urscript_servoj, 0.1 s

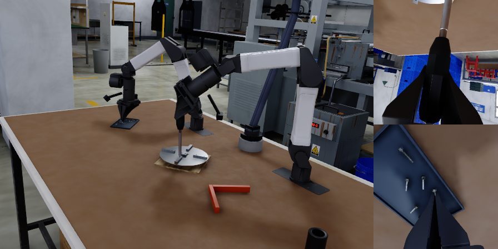R joints -48 21 105 54 90 111, 333 -544 15, 1 0 -100, 35 -94 0, 1. L joints 44 2 99 29 91 1, 378 -5 189, 56 -52 -64, 68 73 0, 29. Camera 1032 922 531, -57 -76 -31, -81 58 6
servoj([-0.8456, 0.3579, 1.8315, 0.9471, 1.5659, 1.9359]) # right
rq_move(250) # right
servoj([0.7685, 0.0381, 1.7295, 0.5027, 1.5865, 0.0113]) # left
rq_move(158) # left

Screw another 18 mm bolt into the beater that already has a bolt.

rq_move(255) # right
servoj([0.7685, -0.0023, 1.7880, 0.4549, 1.5869, 0.0116]) # left
rq_move(194) # left
